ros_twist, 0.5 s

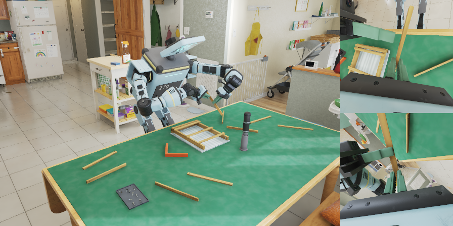R 470 68 200, 0 91 -42, -50 -37 -79, 6. L 524 84 166, -50 -37 -79, 0 91 -42, 6. Base. Camera 1703 -1288 804, -72 59 -37, 63 77 0

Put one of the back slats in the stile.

right_twist: {linear: {x: 0.003, y: 0.008, z: -0.007}, angular: {x: 0.00, y: 0.00, z: 0.00}}
right_gripper: {position: 0.008}
left_twist: {linear: {x: 0.000, y: 0.000, z: 0.000}, angular: {x: 0.00, y: 0.00, z: 0.00}}
left_gripper: {position: 0.000}
cmd_vel: {linear: {x: 0.000, y: 0.000}, angular: {z: 0.000}}
